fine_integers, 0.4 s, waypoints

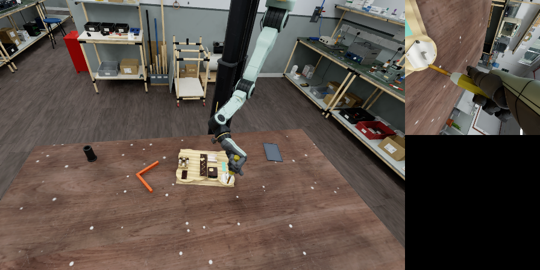R 297 -735 928, 31 -87 -39, 92 37 -10, 0, tips 80 114 95, 28 41 85, 7 39 70, -16 38 59. Base. Camera 407 -1215 1592, -37 64 -68, 82 57 9
29714,-73473,92760,11058,17611,-8520,0,8049,11418,9487,2800,4085,8452,666,3853,6992,-1636,3830,5863,0,0,0

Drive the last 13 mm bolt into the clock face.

29821,-73658,92204,11031,17643,-8563,0,7871,11398,9557,2829,4086,8187,641,4241,6848,-1586,4183,5848,3,1,-13
